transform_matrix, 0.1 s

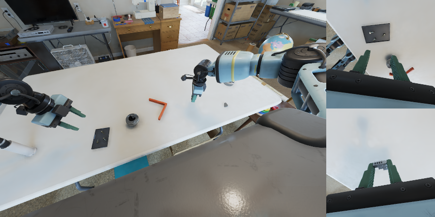R 540 -365 68, 0 0 -100, 88 -48 0, 30. L 510 235 174, 0 -26 -96, 88 -46 13, 50. Base. Head -20 53. Camera 166 -25 580, 56 -21 -80, -34 -94 0
right matrix: 0.479 0.878 0.003 0.540 0.878 -0.479 0.004 -0.365 0.004 0.001 -1.000 0.068; gripper: 0.030
left matrix: 0.481 0.877 -0.001 0.510 0.846 -0.464 -0.264 0.235 -0.231 0.126 -0.965 0.174; gripper: 0.050
base: 0.000 0.000 0.000
head: -0.349 0.926

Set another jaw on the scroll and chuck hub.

right matrix: 0.553 0.833 0.002 0.540 0.833 -0.553 0.023 -0.356 0.020 -0.011 -1.000 0.099; gripper: 0.000
left matrix: 0.479 0.878 -0.001 0.510 0.846 -0.462 -0.265 0.236 -0.233 0.126 -0.964 0.174
